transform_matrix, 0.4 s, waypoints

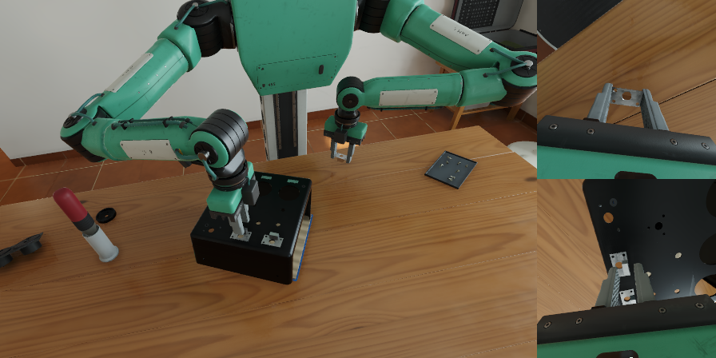R 573 -223 161, 0 1 -100, -90 44 1, 22. L 282 103 46, -1 -2 -100, 66 75 -2, 39. Camera 963 -194 624, -74 7 -67, 16 98 -8
right matrix: -0.437 -0.899 0.001 0.573 -0.899 0.437 0.014 -0.223 -0.013 0.006 -1.000 0.161; gripper: 0.022
left matrix: -0.755 0.656 -0.007 0.282 0.656 0.755 -0.025 0.103 -0.011 -0.024 -1.000 0.046; gripper: 0.039

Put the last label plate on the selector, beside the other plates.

right matrix: -0.422 -0.900 0.113 0.549 -0.865 0.437 0.246 -0.206 -0.271 0.005 -0.963 0.209
left matrix: -0.955 0.272 -0.118 0.309 0.294 0.922 -0.253 0.074 0.040 -0.276 -0.960 0.076; gripper: 0.029
